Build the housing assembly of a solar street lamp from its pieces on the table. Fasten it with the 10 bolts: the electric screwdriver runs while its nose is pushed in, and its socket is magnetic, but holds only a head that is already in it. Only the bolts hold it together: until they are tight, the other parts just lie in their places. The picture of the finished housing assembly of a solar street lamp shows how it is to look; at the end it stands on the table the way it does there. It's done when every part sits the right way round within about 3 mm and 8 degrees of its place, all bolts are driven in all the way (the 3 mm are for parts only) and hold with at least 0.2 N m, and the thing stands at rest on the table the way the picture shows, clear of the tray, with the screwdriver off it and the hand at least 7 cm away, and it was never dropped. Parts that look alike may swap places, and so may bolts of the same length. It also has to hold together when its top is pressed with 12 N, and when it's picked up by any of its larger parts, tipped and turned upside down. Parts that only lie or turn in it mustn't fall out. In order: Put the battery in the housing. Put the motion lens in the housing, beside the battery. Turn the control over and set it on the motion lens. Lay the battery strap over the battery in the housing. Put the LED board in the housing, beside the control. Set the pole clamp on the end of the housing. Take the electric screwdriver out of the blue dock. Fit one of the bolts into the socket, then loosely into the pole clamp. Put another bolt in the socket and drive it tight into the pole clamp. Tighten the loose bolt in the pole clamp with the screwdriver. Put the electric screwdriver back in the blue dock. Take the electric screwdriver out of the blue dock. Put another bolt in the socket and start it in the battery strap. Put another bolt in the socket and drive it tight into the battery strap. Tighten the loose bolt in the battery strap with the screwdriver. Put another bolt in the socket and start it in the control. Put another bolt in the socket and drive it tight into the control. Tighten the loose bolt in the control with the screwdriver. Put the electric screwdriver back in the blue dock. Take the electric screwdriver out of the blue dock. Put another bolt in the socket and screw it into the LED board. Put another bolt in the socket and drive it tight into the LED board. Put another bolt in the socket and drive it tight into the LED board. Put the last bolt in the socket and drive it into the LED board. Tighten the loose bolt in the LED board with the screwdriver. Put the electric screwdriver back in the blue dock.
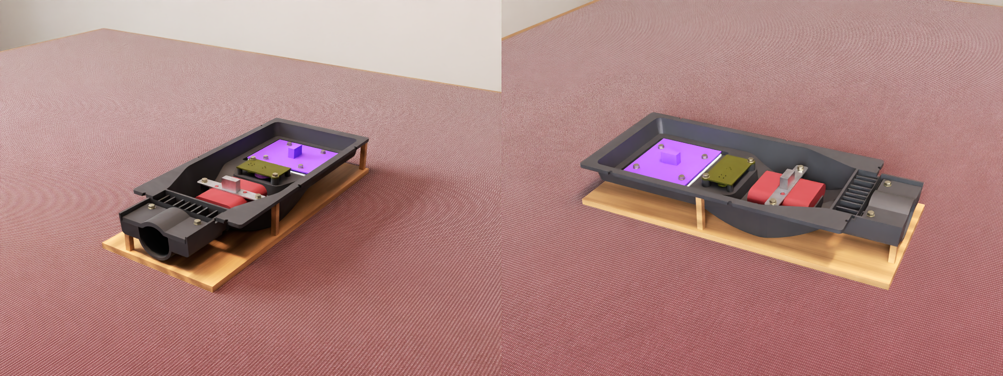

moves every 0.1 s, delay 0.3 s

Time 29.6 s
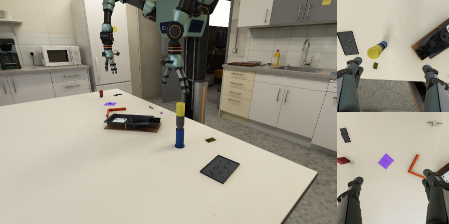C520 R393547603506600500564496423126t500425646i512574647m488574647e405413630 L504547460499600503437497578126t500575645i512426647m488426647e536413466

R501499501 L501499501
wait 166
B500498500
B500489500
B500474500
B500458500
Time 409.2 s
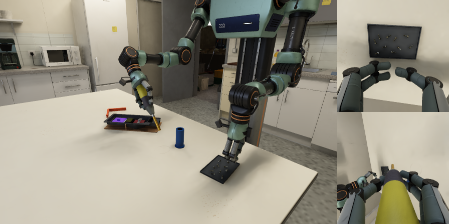C520 R478558433535578448450562560028t500477645i512523646m488522646e516514516 L559597396502600502567497574006t500512629i512488630m488489630e620528445

L500500505500481501500t500502501m500499501
L500499504500481501500
L500499504500481500500
L500499505500481500500
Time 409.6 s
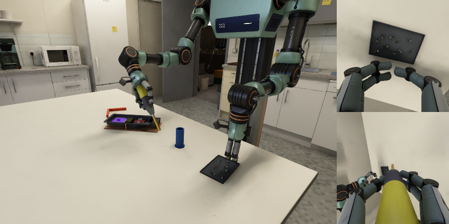C520 R478558433535578448450562560028t500477645i512523646m488522646e516514516 L558598397502600503549497587004t500511630i512490630m488490630e619528446

L500500505500480500500
L501499505500481500500
L501499505500481500500
L501499505499481500500
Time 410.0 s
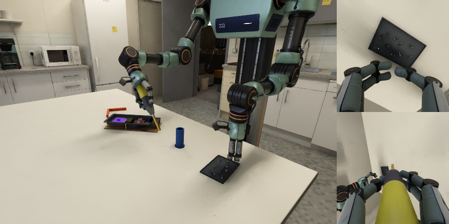C520 R478558433535578448450562560028t500477645i512523646m488522646e516514516 L558598399501600503523497597005t500512629i512490631m488490631e619529447

L501500504499481500500
L500500505500481500500
L500500505500481500500
L500500505500480500500
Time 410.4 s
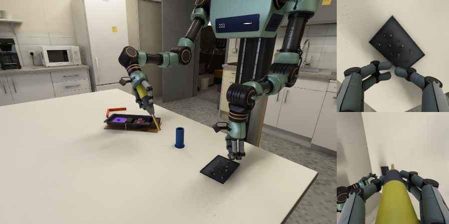C520 R478558433535578448450562560028t500477645i512523646m488522646e516514516 L557598400500600503496497600005t500512629i512490631m488490631e620529449

L501500505500480501500
L501500504500481501500
L501500504500481500500
L500499504500481500500
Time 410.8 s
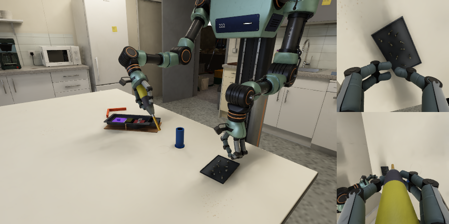C520 R478558433535578448450562560028t500477645i512523646m488522646e516513516 L557598402500600503472497596005t500512629i512490631m488490631e619529450

L500500505500481500500
L500500505500481500500
L501500505500481500500
L501503505500482500500
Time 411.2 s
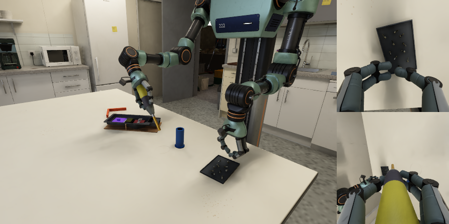C520 R478558433535578448450562560028t500477645i512523646m488522646e516513516 L556599403499600504444496583005t500512629i512490631m488490631e620529451

L500510504500486500500
L500515503500491500500
L500515502
L501511501
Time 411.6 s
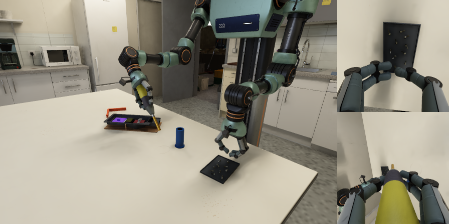C520 R478558433535578448450562560028t500477645i512523646m488522646e516513516 L556600404498600504424497565005t500512629i512490631m488490631e619529453

hold
hold
hold
hold
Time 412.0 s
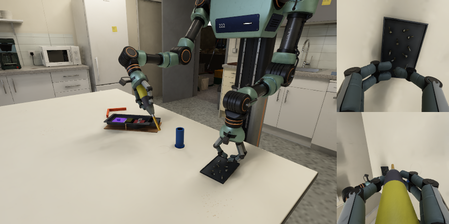C520 R478558433535578448450562560028t500477645i512523646m488522646e516513516 L556606405499600504421497561005t500512629i512490631m488490631e618529453

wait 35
L500504500499498499500
L500511500498495497500
L501516500497493496500
L501516500497494497500
L502514501498496498500
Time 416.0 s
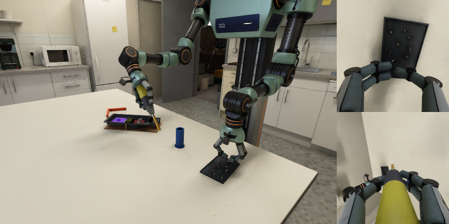C520 R478558433535578448450562560028t500477645i512523646m488522646e516513516 L556606405499600503420497561005t500512629i512490631m488490631e618529453

L502511501499498499500
L501506501
R501498501
Lt500500501
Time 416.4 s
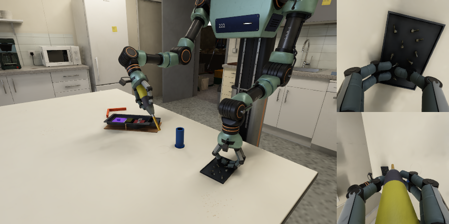C520 R478558433535578448450562560028t500477645i512523646m488522646e516513516 L556613404504600500416503554005t500512629i512490631m488490631e615528452

hold
hold
hold
hold
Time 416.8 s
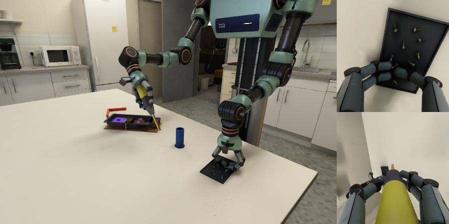C520 R478558433535578448450562560028t500477645i512523646m488522646e516513516 L556615404504600500415503553004t500511629i512490631m488490631e614528452

hold
Lt500501502
hold
hold
Lt500502502
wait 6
Lt500498501i500503500m500503500
Lt500496500i500505500m500505500
Lt500496500i500505500m500505500
L501500501499500499500t500498500i500502500m500502500
Lt500498499i500502499m500502499
L501498501500500500500t500494496i500505497m500505497
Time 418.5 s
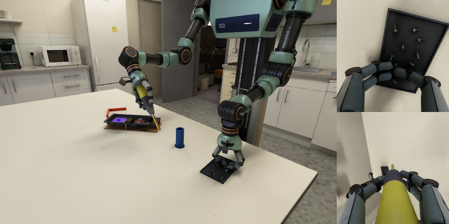C520 R478558433535578448450562560028t500477645i512523646m488522646e516513516 L556615404504600500416503553000t500509629i512492631m488492631e614528452

L501496500t500490494i500509495m500509495
L501492500t500492495i500507496m500507496
L501488500m500506497
L501486500t500492495i500508496
